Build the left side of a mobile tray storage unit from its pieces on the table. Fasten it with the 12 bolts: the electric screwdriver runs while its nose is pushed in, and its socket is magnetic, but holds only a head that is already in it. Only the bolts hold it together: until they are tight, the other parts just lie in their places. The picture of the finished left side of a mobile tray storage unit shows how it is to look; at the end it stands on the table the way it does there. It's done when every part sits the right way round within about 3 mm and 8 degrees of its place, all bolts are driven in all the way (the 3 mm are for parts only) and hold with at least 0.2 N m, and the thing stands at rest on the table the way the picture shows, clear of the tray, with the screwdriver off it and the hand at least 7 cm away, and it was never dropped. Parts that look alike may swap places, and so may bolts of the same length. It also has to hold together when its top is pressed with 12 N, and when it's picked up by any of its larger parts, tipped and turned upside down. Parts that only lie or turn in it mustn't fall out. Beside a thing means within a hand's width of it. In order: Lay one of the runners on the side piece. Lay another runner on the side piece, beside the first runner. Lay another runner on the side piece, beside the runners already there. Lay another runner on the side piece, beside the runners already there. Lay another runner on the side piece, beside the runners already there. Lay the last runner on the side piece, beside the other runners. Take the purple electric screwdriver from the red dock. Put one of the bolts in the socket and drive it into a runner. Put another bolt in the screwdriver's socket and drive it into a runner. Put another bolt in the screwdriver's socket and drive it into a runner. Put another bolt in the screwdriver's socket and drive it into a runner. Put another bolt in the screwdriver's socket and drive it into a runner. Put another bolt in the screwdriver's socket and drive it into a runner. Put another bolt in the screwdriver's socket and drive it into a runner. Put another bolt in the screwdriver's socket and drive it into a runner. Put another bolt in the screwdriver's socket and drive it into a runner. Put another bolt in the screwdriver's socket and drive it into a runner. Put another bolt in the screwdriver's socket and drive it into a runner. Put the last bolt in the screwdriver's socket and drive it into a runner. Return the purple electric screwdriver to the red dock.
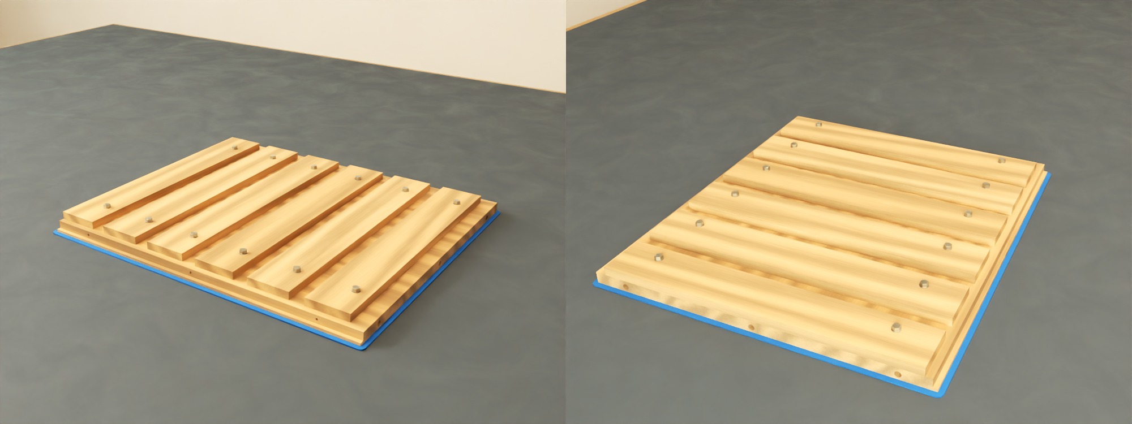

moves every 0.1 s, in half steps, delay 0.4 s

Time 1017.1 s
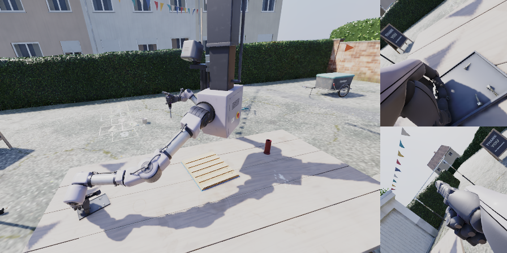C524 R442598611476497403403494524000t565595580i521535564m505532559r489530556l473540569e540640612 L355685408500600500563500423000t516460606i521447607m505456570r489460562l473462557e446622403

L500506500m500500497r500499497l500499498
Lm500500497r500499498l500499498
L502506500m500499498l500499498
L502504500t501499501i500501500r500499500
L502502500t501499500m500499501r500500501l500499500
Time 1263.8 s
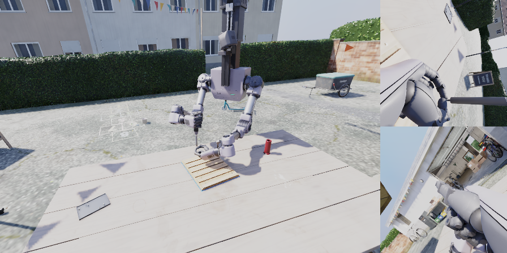C524 R517601504599496516515493401000t565595580i521535564m505532559r489529555l473539568e504631589 L500655501439493579570449550000t515458608i521448610m505456567r488459560l473461554e591641546

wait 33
L498498500
hold
Lt501499499i500501499
Lt500501500i500499500
L500500500
Lt500501500i500499500
Lt500501500i500499500
Lt500503500i500497500
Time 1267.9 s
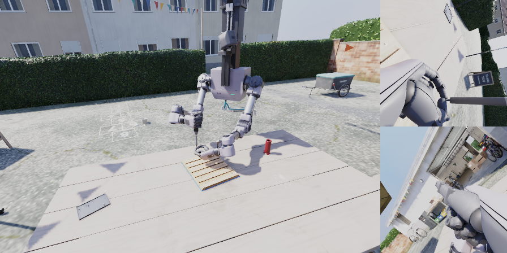C524 R517601504599496516515493401000t565595580i521535564m505532559r489529555l473539568e504631589 L500654501439493579570449550000t515458608i521447610m505456567r488459560l473461554e591640546

Lt501508500i501494500m500500501r500500501l500500501
Lm500501504r500501504l500501503
Lm500501505r500501505l500501504
Lm500500505l500501504
Lm500500503r500500502
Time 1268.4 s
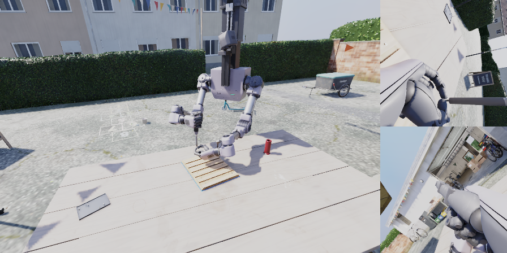C524 R517601504599496516515493401000t565595580i521535564m505532559r489529555l473539568e504631589 L500654501439493579570449550000t515462608i522444610m505456567r488459560l473461554e591640546

L500500498m500500502r500500501
L503500497r500500501
L507502496
L516504494498500500500
L521506491494500499500
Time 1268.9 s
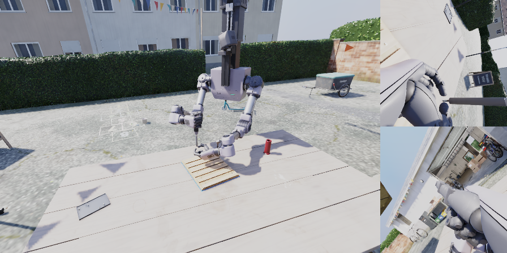C524 R517601504599496516515493401000t565595580i521535564m505532559r489529555l473539568e504631589 L500655501439493579570449550003t515467608i522441610m505457574r489460565l473463559e591640546

R494504499500502502500 L520510486484500500500
R484512498500506502500 L512512484472500504500
R468528496501514502500 L501516480458498504500
R456540495502518500500 L491520479445498505500
R448554495500522500500 L484522480437496505500
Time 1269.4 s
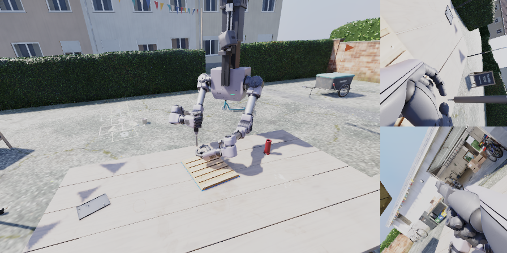C524 R516602504599496515514493401000t565595580i521535564m505532559r489529555l473539568e504631589 L504657498439499579570453554003t515467608i522441610m505457574r489460566l473463559e593641545

R446562495500524502500 L480524479435496505500
R455562497500522502500 L480524481433496504500
R466558498501518502500 L480526481431496506500
R480546497500512500500 L481524483437498505500
R490532498 L483522486448498504500
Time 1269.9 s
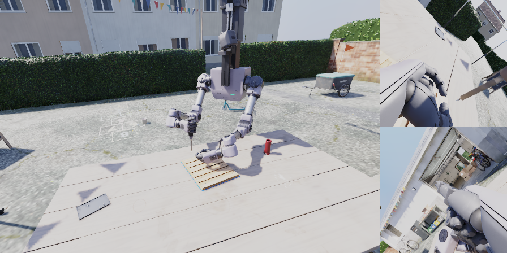C524 R505613502600496499499493400000t565595580i521535564m505532559r489529555l473539568e499635595 L502663493436530571570485570003t515467608i522440610m505457574r489460566l473463559e591641547

R497522497 L486516488460498505500
R499512498 L491510494472498504500
R500506498501500502500 L497506497485498501500
hold
L500500500
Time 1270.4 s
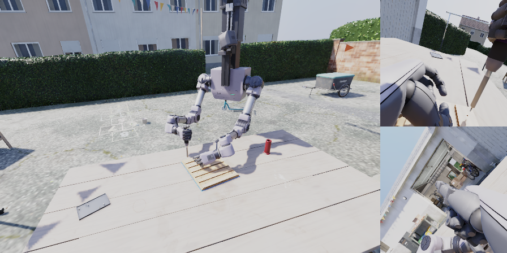C524 R500624501599496490490493401000t565595580i521535564m505532559r489529555l473539568e498637599 L497670488432559545568527568003t515467608i522440610m505457574r489460566l473463559e589642551

hold
hold
hold
hold
hold
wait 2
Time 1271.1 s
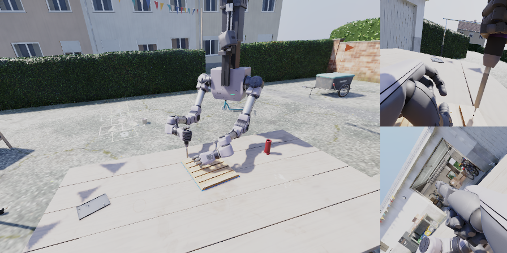C524 R500625501599496490490494401000t565595580i521535564m505532559r489529555l473539568e498637599 L497670488432560542568530567003t515467608i522440610m505457574r489460566l473463559e588642552

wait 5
R500502500
R498506500
R498508500
R498506500
R498506500
hold
R500502500
R500502500
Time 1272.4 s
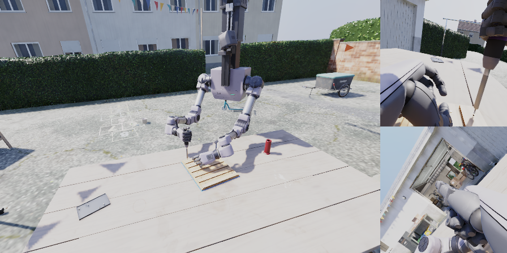C524 R500626501599496490490494401000t565595580i521535564m505532559r489529555l473539568e498637599 L497670488432560542568530567003t515467608i522440610m505457574r489460566l473463559e588642552

R500504500
R500504500
hold
R500504500
hold
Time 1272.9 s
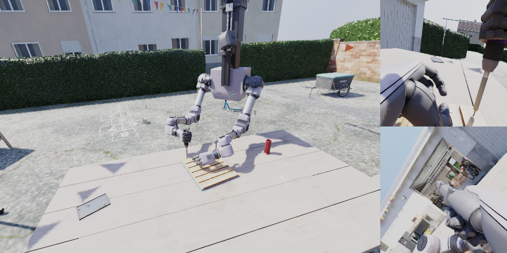C524 R500627501599497490490494401000t565595580i521535564m505532559r489529555l473539568e498637599 L497670488432560542568530567003t515467608i522440610m505457574r489460566l473463559e588642552

R500504500
hold
hold
R500502500
R500500500499500498500
R498496500
R498490501
R500488500
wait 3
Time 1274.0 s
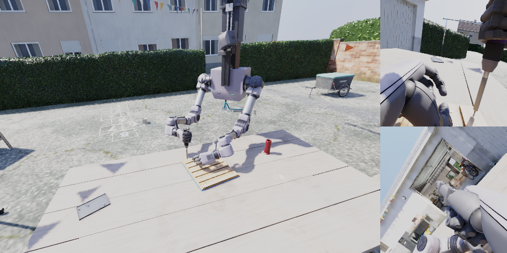C524 R500627501599496490490494401000t565595580i521535564m505532559r489529555l473539568e498637599 L497670488432560542568530567003t515467608i522440610m505457574r489460566l473463559e588642552

hold
hold
hold
hold
hold
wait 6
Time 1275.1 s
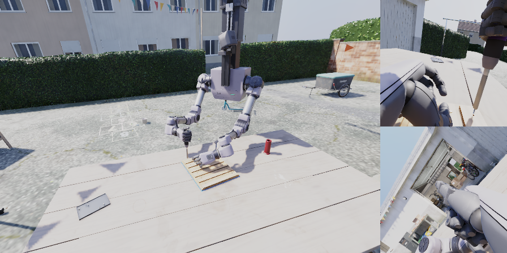C524 R500626501599495490490494401000t565595580i521535564m505532559r489529555l473539568e498637599 L497670488432560542568530567003t515467608i522440610m505457574r489460566l473463559e588642552

R498500500
R498504501
R498506501
R498506501
hold
R500502500
R500502500
R500504500
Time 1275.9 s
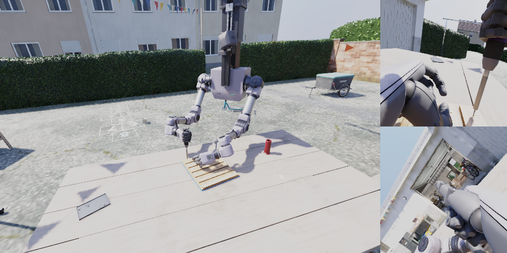C524 R500627501599495490490494401000t565595580i521535564m505532559r489529555l473539568e498637600 L497670488432560542568530567003t515467608i522440610m505457574r489460566l473463559e588642552

hold
hold
R500504500
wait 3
R500502502
R500500502
R500496502
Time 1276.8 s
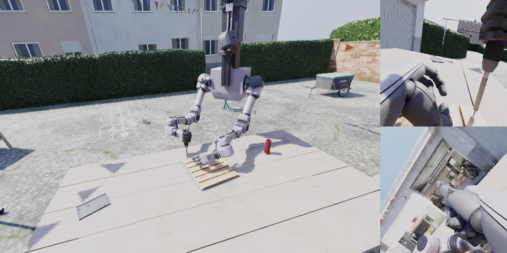C524 R500627501599496490490494401000t565595580i521535564m505532559r489529555l473539568e498637600 L497670488432560542568530567003t515467608i522440610m505457574r489460566l473463559e588642552

R500490500
R500488500
hold
R500498500500500500500
hold
R498498500500500500500
hold
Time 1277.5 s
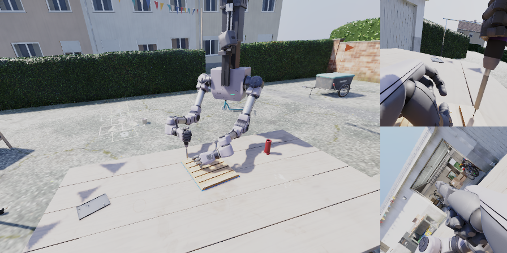C524 R500626502599495490490494401000t565595580i521535564m505532559r489529555l473539568e498637600 L497670488432560542568530567003t515467608i522440610m505457574r489460566l473463559e588642552

hold
hold
hold
hold
hold
